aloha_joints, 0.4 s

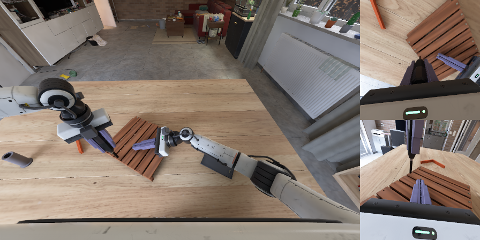R joints 37 8 -66 70 -76 38 -76, 419 210 54, -2 94 -34, 100 2 0, 2. L joints 101 66 -110 121 -92 79 89, 376 290 140, -1 0 -100, 57 -82 0, 29. Torso joints 374. Base. Head 0 50. Camera 146 0 579, 64 0 -77, 0 -100 0
[1.754, 1.157, -1.926, 2.114, -1.599, 1.376, 1.552, 0.23, 0.651, 0.139, -1.158, 1.226, -1.319, 0.658, -1.332, 0.01, 0.374, 0.000, 0.000, 0.000, -0.001, 0.873]

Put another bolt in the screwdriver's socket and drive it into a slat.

[1.745, 1.158, -1.932, 2.114, -1.614, 1.365, 1.551, 0.00, 0.641, 0.125, -1.152, 1.191, -1.308, 0.666, -1.367, 0.00, 0.374, 0.000, 0.000, 0.000, -0.001, 0.874]
